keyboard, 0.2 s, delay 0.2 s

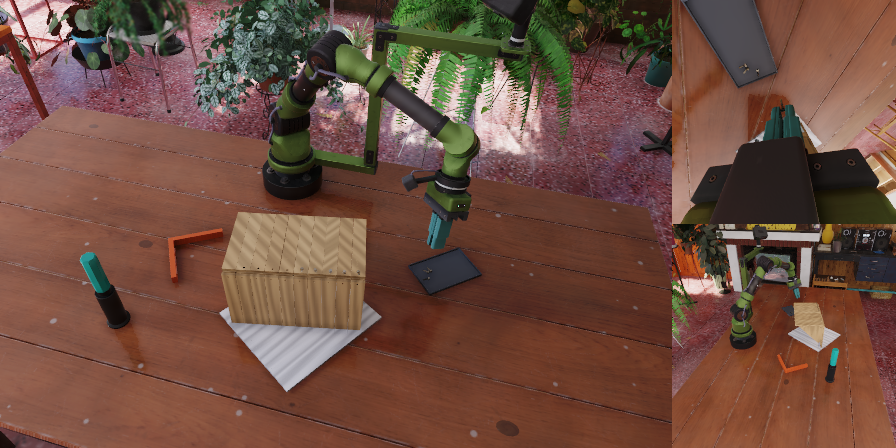R 231 733 709, -10 96 -28, 32 -23 -92, 6. Camera 887, 2 70 72, 100 -2 0

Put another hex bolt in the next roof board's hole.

> a37 r20 s11 k5 q5 j6 x6
